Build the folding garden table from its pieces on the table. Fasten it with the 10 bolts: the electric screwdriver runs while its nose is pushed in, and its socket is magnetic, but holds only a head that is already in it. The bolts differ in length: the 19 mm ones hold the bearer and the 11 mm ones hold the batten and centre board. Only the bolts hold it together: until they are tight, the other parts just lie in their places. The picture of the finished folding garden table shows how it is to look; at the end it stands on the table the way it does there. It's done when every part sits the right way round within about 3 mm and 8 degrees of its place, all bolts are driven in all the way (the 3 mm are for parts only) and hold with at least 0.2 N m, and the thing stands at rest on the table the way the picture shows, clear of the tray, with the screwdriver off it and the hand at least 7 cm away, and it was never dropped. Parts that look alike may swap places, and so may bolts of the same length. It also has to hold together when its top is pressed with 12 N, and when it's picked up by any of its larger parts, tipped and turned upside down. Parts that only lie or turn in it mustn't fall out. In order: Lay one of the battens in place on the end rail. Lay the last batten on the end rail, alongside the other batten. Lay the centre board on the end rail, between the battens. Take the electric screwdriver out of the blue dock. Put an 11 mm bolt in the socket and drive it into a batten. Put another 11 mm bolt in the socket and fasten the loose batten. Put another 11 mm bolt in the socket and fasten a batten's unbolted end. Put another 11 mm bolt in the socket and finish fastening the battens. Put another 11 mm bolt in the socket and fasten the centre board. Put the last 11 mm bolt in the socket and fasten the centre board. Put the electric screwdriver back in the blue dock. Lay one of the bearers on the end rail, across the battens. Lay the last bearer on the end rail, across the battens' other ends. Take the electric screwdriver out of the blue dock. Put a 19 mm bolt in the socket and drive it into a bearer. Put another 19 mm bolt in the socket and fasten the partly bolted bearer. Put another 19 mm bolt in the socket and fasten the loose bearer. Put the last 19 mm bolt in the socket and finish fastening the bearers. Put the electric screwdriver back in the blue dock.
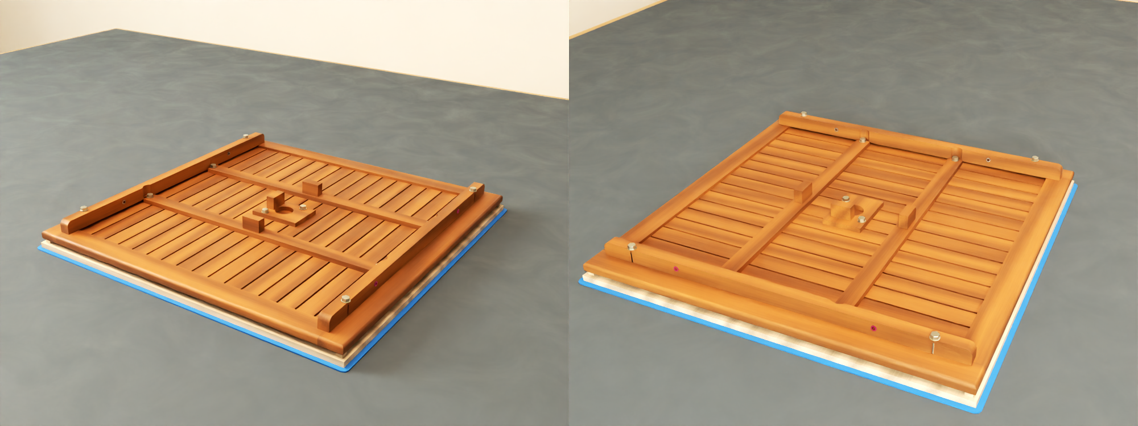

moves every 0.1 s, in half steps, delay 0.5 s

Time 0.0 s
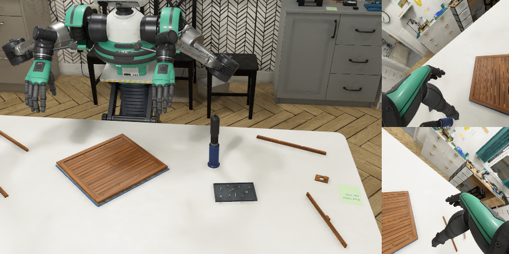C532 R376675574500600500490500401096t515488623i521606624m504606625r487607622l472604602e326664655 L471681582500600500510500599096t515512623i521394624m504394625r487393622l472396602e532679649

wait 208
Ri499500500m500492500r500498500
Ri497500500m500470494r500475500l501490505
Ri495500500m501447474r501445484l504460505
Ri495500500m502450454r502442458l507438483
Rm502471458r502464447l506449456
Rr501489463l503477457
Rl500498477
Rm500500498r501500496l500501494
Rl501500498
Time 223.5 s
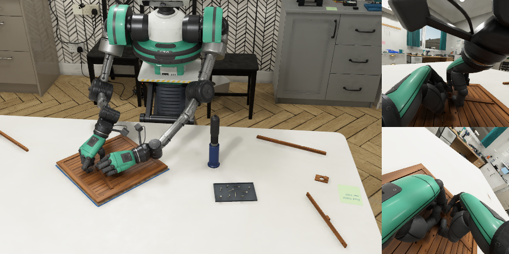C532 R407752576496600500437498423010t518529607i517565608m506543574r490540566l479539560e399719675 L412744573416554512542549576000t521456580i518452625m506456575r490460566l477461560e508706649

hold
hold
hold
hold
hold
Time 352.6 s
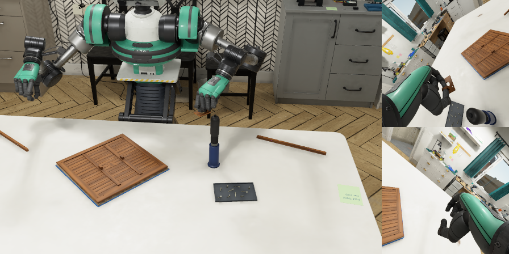C532 R357684590499596472498472404011t518528606i517566608m506543574r490541566l479539559e341702686 L512687574495599490575511565000t517465606i519446608m507455563r490457556l478458551e562675663

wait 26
Li501506496
hold
R501500498 L497500501
R509504494498504499500 L487498501496496502500
R519508486494510498500 L473498501492490505500
R536516473489520498500 L451496502487482508500
R548524462486526496500 L430496502485476512500
R559530457482530495500 L415496502481472514500
R562536456479530496500 L408500502480472516500
R564540460475530498500 L405506503481472519500
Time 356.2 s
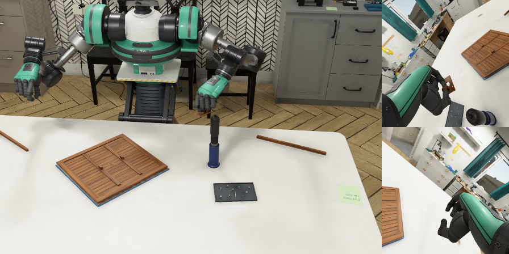C532 R358684589499596472497472404011t518528606i517566608m506543574r490541566l479539559e341702686 L511687574494599489575511565000t517465606i519446608m507455563r490457556l478458551e562675663

R563546465471526500500 L405514500483472520500
R561556480468520501500 L406524499487472520500
R554566494467514503500 L406532499490474520500
R541574517467508503500 L406542501494474520500
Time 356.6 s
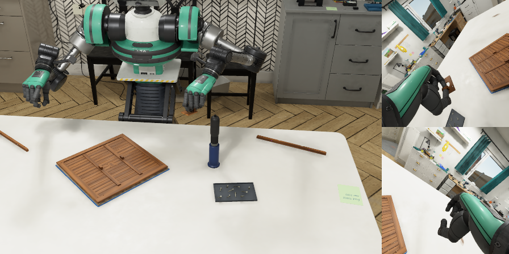C532 R367689582497593464481464409011t518528606i517566608m506543574r490541566l479539559e347707683 L498687573490597478563523574000t517465606i519446608m507455563r490457556l478458551e563677665

R528582537469500504500e505536599 L411550502498474518500
R516584560472490503500 L416556501505472515500
R504584572476484504500 L421562501508470513500
R495578578483480501500 L425566506512470510500
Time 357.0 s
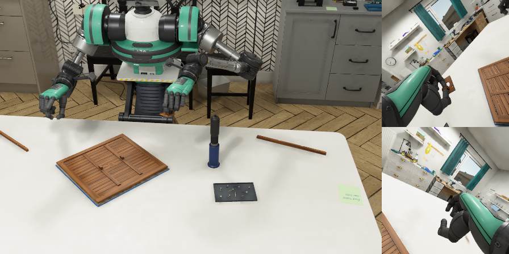C532 R379698575490585448465448422011t518528606i517566608m506543574r490541566l479539559e358715683 L479689573483592465544539581000t517465606i519446608m507455563r490457556l478458551e557684662

R488576578487478501500e468478620 L431566510516468508500
R483570577493476500500 L439562513518466505500
R481564573496478500500 L445558515518466502500i501505497e417522484
R484548558498482499500 L450552518519468500500
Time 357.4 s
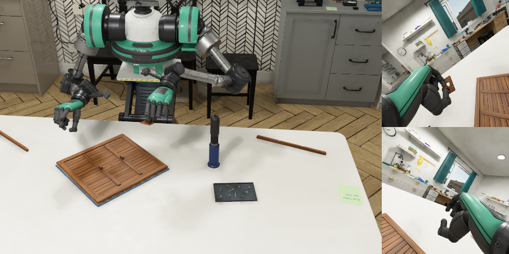C532 R386713581488572431466432435011t518528606i517566608m506543574r490541566l479539559e361723701 L461699572479589461523544587000t517465606i519446608m507455563r490457556l478458551e544697656

R491534540498488499500 L453546517520468499500
R497518519 L456542517520466499500
R498508506500498500500 L457540515520466499500
L460538514519466496500
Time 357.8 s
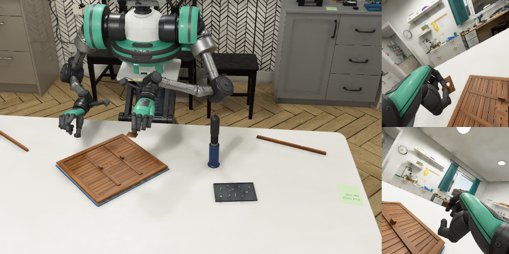C532 R384728596498565424476426437011t518528606i517566608m506543574r490541566l479539559e355719726 L447712574481592466500535594000t517465606i519446608m507455563r490457556l478458551e526707653

L459536516519466496500
L462534518519466496500
L464536519519466496500e430478490
L464536519518466495500e436468485
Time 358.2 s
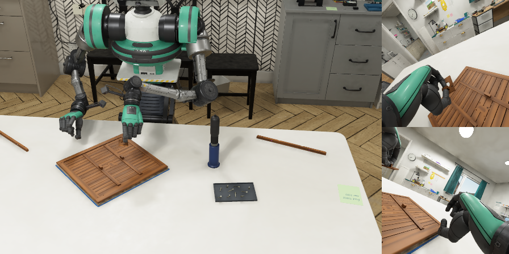C532 R383735605506564423481425436011t518528606i517566608m506543574r490541566l479539559e357716738 L437722578487596475478522595000t517465606i519446608m507455563r490457556l478458551e510710651

L466536519518468495500e439464487
L472538518515472495500e449470491
L480540513511480498500e464476493
L488544507506488499500e483486494
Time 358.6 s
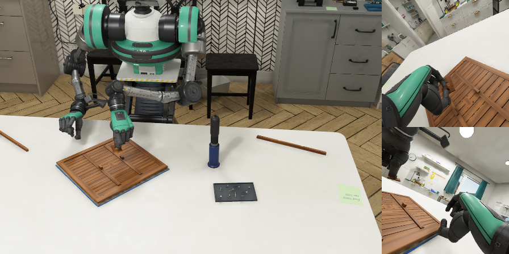C532 R382735605506564423482425436011t518528606i517566608m506543574r490541566l479539559e356716738 L429730582494599486457510590000t517465606i519446608m507455563r490457556l478458551e494709651

L496542502e496490495
L500536500
L500522500e503496495
L502512501
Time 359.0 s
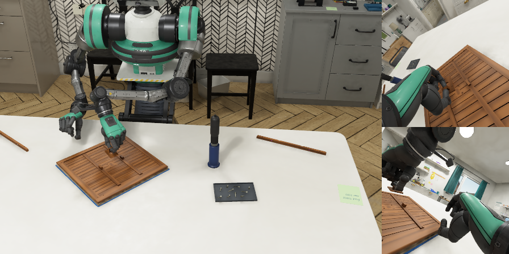C532 R382735605506564423482425436011t518528606i517566608m506543574r490541566l479539559e356716738 L423737586499600497438502578000t517465606i519446608m507455563r490457556l478458551e482703648

L500502500500500500500
hold
L500498500
hold
